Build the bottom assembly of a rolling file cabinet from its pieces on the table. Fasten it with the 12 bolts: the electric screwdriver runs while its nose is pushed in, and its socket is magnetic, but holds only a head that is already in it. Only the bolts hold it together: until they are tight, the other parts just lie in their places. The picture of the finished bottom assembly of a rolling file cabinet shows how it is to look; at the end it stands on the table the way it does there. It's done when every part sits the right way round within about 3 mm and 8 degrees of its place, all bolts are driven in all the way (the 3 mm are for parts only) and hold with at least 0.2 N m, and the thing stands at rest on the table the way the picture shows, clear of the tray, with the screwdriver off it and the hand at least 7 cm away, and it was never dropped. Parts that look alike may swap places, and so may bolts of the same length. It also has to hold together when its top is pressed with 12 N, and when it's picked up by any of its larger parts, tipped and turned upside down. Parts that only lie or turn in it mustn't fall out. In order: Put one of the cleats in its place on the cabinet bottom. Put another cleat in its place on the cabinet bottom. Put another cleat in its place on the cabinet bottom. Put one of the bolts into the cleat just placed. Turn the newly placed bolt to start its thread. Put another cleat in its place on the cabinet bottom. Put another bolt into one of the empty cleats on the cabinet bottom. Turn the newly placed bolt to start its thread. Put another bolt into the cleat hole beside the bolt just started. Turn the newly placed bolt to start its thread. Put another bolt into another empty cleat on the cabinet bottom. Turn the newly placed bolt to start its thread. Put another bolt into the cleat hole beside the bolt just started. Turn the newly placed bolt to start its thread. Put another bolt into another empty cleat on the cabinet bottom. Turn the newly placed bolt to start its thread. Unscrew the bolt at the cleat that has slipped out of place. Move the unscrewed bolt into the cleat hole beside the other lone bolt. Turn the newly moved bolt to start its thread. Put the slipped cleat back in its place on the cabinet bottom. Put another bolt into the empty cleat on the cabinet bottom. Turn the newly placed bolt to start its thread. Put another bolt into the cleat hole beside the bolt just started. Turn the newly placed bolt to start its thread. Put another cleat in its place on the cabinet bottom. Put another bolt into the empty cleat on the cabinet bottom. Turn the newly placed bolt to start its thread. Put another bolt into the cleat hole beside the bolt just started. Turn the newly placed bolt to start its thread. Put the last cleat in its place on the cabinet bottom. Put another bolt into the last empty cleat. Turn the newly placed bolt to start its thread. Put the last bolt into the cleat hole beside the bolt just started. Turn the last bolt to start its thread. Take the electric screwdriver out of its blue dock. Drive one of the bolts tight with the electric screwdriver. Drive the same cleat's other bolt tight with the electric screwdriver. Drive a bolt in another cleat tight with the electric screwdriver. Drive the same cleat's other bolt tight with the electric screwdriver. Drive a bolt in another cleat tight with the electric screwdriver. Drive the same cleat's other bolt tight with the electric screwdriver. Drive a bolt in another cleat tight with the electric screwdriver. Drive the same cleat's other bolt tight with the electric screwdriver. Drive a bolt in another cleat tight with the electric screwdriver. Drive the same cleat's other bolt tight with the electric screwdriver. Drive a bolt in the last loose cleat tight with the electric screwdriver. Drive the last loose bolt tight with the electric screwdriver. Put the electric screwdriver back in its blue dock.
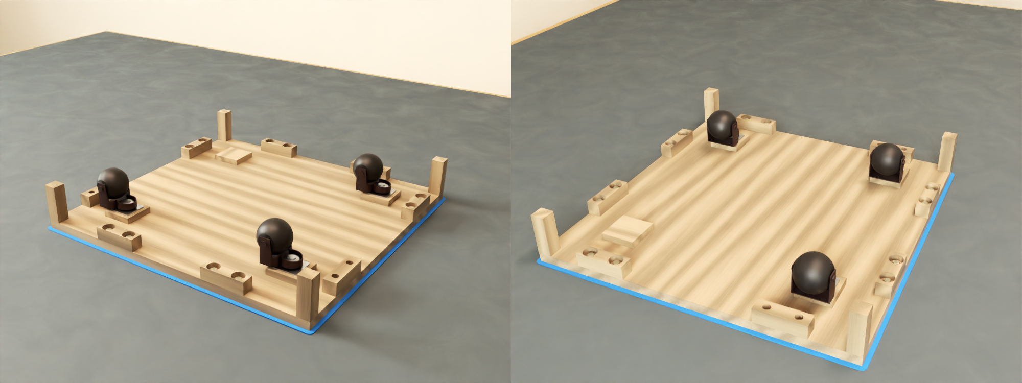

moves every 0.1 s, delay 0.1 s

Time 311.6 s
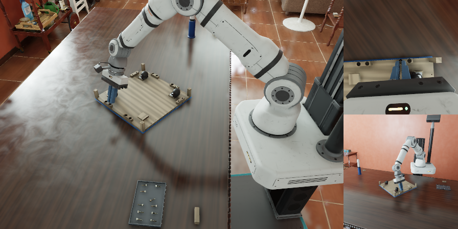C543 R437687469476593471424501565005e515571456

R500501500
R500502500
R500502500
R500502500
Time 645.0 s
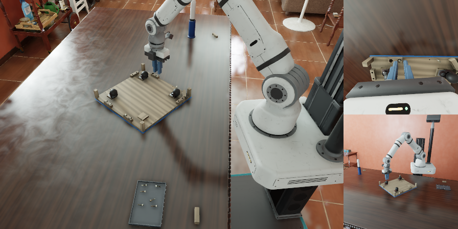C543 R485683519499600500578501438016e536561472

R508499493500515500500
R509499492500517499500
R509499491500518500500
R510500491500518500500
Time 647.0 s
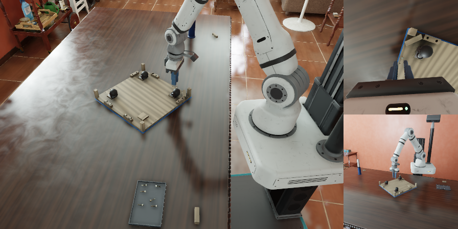C543 R505685501499600500462500407016e545549464

R505501495500508500500
R504501497500506500500
R503501498500504499500
hold
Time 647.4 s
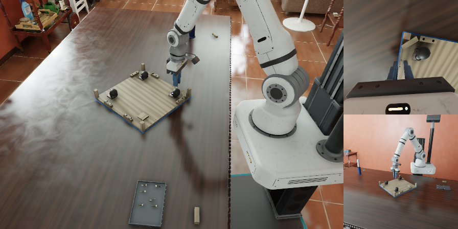C543 R507685499499600500454500411016e546548464

R500500499
hold
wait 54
R500501500
R500503499
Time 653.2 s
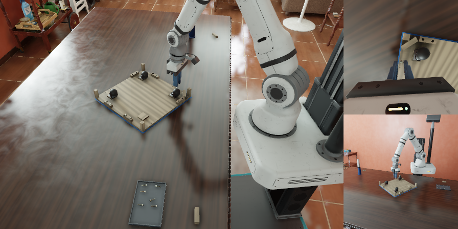C543 R507685499500600500453500412016e545549464

R499505499
R499505499
R499505500
R500504500
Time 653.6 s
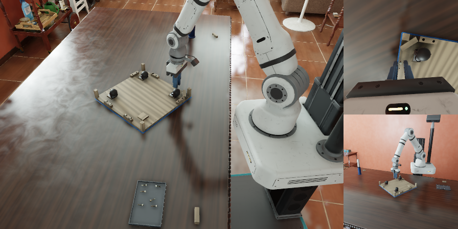C543 R507687499500600500453500412016e544549464

R500503500
hold
hold
R500500500500500501494
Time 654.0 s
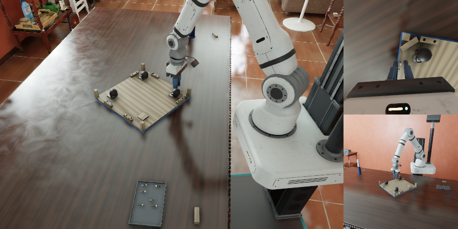C543 R507688499500600500453500412016e544550465

hold
R500500500500500500500
R500500500500500500497
hold
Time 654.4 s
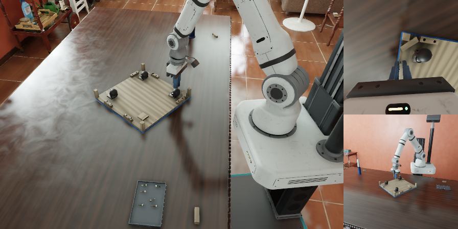C543 R507688499499600500453500412007e544550465

R500500500500500500497
hold
hold
hold
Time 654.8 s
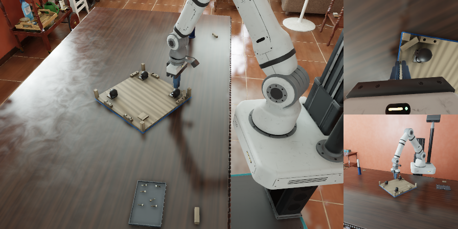C543 R507688499499600500453500412006e544550465

hold
hold
hold
hold
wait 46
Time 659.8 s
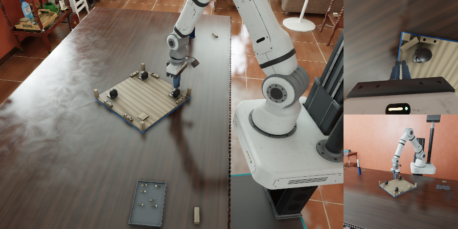C543 R507688499500600500453500412006e544550465

R500499500
R500499500500492500500
R500499500500472500500
R500499500500455500500
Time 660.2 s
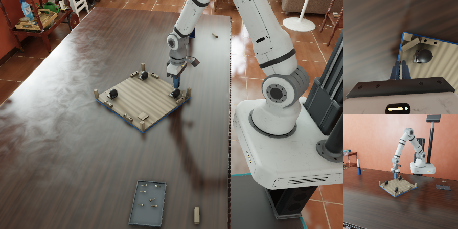C543 R507688499500600500470500405006e544550465

R501499500500449500500
R501500500500448500500
R500500500500448500500
R500500500500448500500
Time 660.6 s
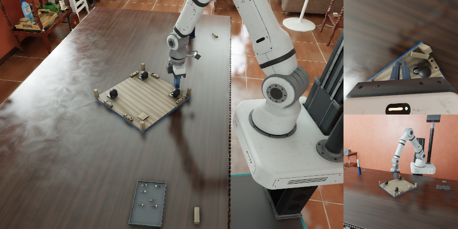C543 R507688498499600500544500410006e544550465

R500500500500448500500
R500500500500448500500
R500500500500448500500
R500500500500448500500
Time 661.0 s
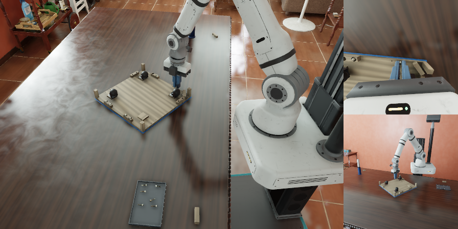C543 R507688498500600500590500457006e544550465

R499500500500448500500
R499500500500448500500
R499500500500448500500
R499500500500448501500
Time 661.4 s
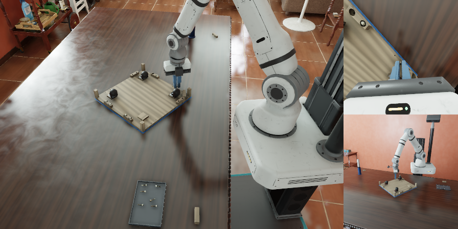C543 R508688498500600500591500541006e543550465

R499500500500448501500
R499500500500448500500
R499500500500448500500
R499500500500448500500
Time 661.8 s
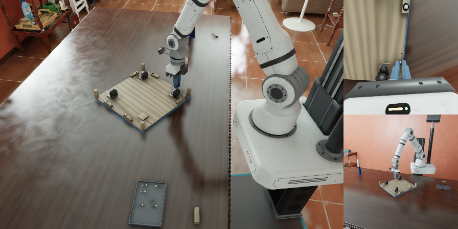C543 R508688498500600500545500589006e544550465

R499500500500448501500
R499500500500448501500
R499500500500448500500
R499500500500448500500
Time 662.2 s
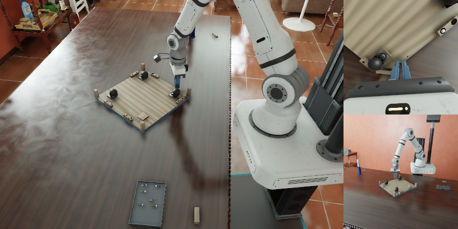C543 R508688499500600500470500596006e544550465

R499500499500448500500
R499500499500448500500
R499500499500447500500
R500500499499447501500
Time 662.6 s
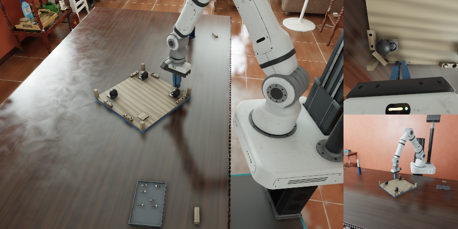C543 R508688499500600501408500539006e544550465

R500500499499448501500
R500500499500448500500
R500500499500448500500
R500500499499456500500
